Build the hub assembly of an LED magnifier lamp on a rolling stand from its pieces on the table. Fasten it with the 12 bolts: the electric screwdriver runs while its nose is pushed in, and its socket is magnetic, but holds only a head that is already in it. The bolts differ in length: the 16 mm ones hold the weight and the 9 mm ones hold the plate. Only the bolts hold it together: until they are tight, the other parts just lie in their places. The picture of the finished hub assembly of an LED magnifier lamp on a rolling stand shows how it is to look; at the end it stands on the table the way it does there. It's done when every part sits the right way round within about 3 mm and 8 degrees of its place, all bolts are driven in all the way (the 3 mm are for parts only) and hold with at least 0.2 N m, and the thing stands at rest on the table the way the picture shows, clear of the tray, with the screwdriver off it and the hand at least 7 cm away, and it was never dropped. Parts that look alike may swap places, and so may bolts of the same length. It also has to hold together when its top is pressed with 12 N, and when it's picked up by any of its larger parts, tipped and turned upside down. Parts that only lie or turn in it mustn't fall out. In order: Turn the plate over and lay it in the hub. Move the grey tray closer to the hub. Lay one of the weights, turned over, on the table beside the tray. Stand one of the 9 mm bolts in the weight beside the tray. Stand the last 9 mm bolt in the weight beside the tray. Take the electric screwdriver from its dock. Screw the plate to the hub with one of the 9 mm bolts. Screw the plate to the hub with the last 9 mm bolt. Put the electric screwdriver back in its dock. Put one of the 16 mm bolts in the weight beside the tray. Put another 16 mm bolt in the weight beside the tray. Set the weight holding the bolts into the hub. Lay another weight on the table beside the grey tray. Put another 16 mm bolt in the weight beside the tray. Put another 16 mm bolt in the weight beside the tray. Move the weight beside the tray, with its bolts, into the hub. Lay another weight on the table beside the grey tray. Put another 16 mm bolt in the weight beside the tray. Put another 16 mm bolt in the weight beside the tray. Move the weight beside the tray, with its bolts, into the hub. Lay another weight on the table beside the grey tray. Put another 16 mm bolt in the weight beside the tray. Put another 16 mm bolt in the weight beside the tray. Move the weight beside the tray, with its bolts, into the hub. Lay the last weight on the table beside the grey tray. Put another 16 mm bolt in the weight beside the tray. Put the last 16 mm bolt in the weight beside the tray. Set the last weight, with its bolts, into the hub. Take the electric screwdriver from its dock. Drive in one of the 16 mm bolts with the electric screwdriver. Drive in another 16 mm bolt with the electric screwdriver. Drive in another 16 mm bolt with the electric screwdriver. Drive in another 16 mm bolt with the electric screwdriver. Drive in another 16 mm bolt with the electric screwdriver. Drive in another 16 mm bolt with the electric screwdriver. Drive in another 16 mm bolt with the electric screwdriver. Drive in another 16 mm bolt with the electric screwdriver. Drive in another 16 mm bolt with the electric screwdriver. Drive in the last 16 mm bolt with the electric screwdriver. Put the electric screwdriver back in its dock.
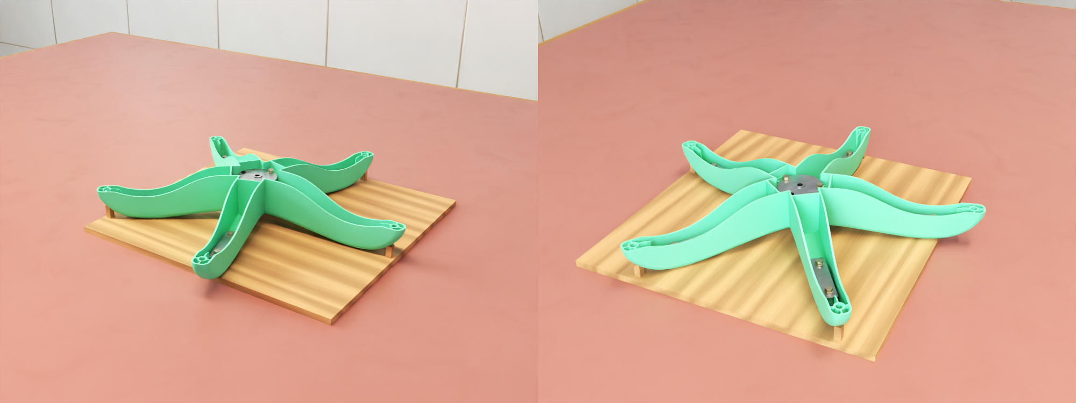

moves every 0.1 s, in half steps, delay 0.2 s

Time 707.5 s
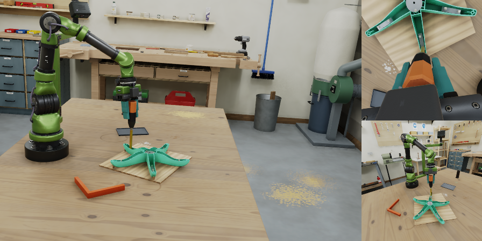C518 R457613619512599489432501427036e382523607

hold
hold
hold
hold
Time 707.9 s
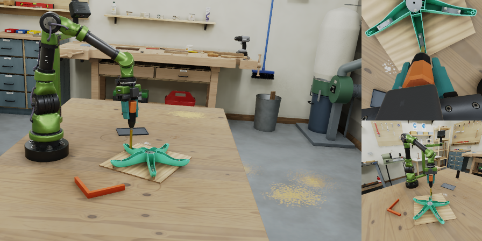C518 R457613619512599489432501427036e382523607

hold
hold
hold
hold
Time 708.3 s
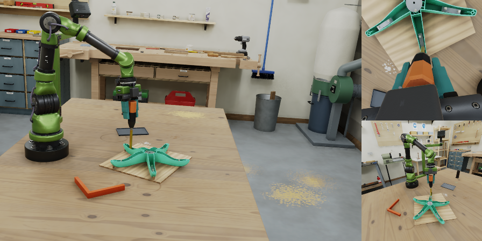C518 R457613619512599489432501427036e382523607

hold
hold
hold
hold
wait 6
